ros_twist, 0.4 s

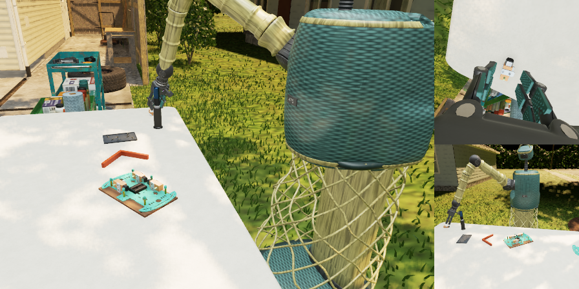R 546 -826 73, 18 -43 -88, 93 38 0, 50. Base. Camera 777 937 599, -29 -87 -40, -95 31 3

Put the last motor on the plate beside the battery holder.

twist: {linear: {x: 0.019, y: -0.020, z: -0.079}, angular: {x: -0.05, y: -0.04, z: 0.02}}
gripper: {position: 0.050}
cmd_vel: {linear: {x: 0.000, y: 0.000}, angular: {z: 0.000}}
